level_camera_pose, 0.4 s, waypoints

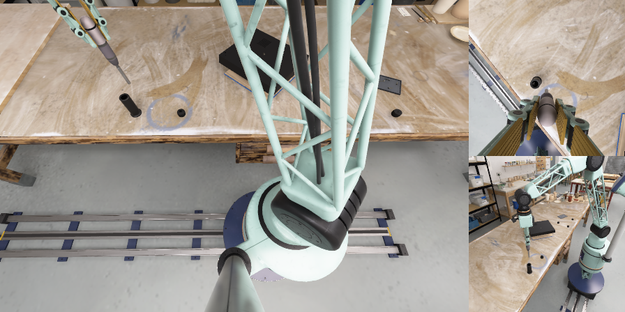R -397 323 536, 2 100 2, 70 -3 71, 31. Base. Head -26 65. Camera 653, 0 91 42, 100 0 0
R401581384502600502570497571031 B500500500 E500500

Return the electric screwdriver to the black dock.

R392590378501600501570499571000
